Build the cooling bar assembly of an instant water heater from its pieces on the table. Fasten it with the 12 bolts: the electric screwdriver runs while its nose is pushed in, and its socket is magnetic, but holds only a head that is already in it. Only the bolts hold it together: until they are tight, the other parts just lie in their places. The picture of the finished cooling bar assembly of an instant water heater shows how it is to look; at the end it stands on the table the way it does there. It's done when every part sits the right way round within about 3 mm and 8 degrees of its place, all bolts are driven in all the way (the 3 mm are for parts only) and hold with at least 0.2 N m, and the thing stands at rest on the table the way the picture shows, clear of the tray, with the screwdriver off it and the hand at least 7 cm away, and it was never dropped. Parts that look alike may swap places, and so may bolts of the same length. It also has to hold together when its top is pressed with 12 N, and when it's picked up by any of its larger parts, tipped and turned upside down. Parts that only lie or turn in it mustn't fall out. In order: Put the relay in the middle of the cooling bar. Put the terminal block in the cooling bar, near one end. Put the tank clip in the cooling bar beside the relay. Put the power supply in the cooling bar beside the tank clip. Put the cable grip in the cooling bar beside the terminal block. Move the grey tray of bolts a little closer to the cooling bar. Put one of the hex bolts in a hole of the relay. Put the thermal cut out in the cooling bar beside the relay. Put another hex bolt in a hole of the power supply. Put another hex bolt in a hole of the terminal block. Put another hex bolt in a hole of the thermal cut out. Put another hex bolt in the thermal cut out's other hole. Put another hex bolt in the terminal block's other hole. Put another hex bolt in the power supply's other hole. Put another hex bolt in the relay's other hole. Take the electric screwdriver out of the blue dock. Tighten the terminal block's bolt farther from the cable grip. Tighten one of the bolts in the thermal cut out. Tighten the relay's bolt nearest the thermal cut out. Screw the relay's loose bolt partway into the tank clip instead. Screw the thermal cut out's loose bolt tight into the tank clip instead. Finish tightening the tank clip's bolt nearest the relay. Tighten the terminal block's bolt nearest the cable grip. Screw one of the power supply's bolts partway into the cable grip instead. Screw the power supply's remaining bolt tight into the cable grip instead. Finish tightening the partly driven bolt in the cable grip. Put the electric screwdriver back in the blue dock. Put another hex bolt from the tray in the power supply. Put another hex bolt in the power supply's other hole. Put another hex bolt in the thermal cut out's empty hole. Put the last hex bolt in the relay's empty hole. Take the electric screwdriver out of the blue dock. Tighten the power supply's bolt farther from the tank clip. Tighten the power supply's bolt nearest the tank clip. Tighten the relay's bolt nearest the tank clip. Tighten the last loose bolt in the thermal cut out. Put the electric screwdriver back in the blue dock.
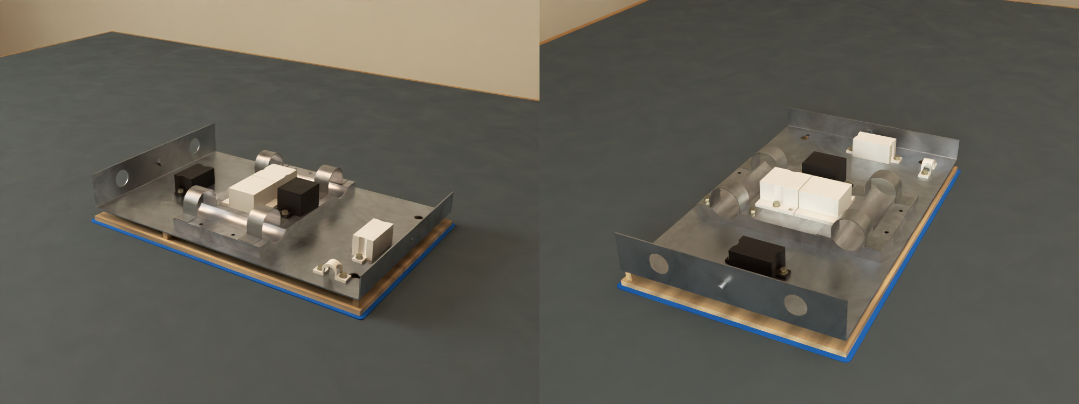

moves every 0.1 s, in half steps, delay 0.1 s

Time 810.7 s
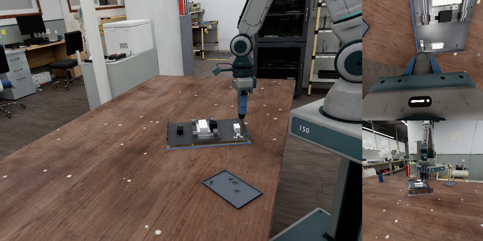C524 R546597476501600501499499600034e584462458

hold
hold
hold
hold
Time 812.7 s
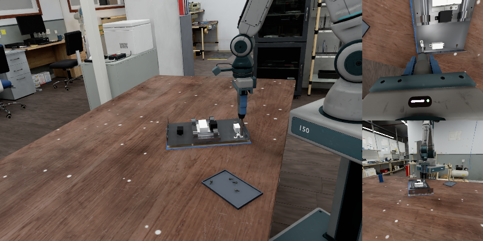C524 R546597476500600501499499600034e584461458

hold
hold
hold
hold
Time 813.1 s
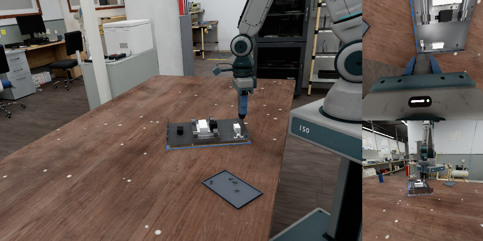C524 R546597476501600501499499600034e584461458

R498508500
hold
hold
hold
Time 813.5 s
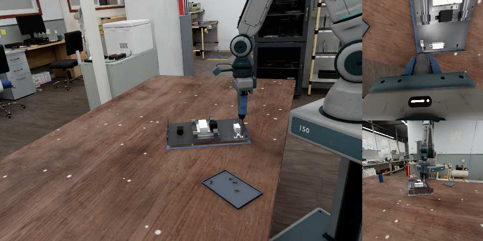C524 R546598476501600500499500600034e584462458

hold
hold
hold
R500504498
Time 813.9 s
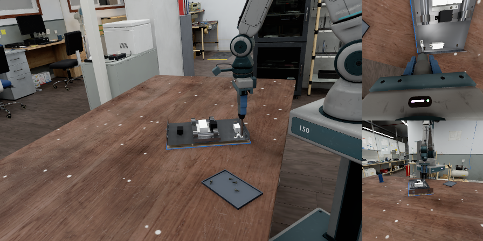C524 R546598476501600501499499600034e584462458

R500498500
R500496500
R500496500
hold
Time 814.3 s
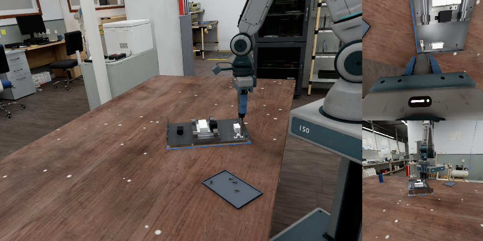C524 R546597476501600500499500600034e585461458

R502502498
R502506498
R502510498
R500510500
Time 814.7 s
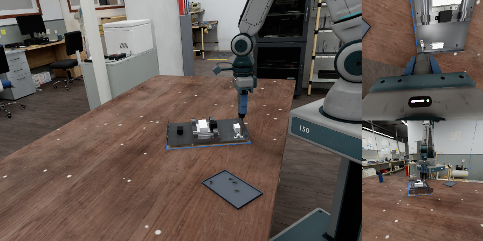C524 R546597476500600501499499600034e585461458

R502508500
hold
hold
hold
